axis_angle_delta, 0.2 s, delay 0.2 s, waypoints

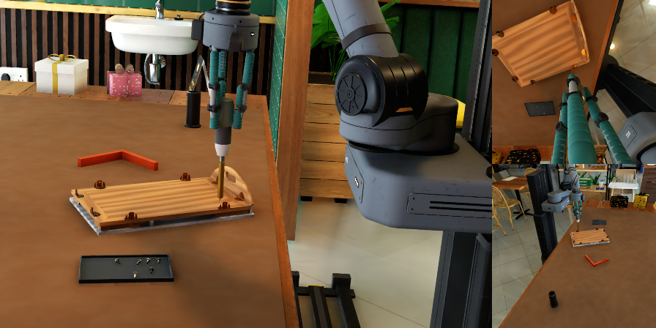R 373 -197 200, 3 -1 -100, -64 -77 -1, 37. Base. Camera 337 1227 528, -1 -96 -28, -100 -1 6

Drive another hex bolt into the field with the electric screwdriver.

position: 0.0 0.1 -0.8; rotation: 0.57 -0.82 -0.10 0.4; gripper: 2.0
base: 0.0 0.0 0.0
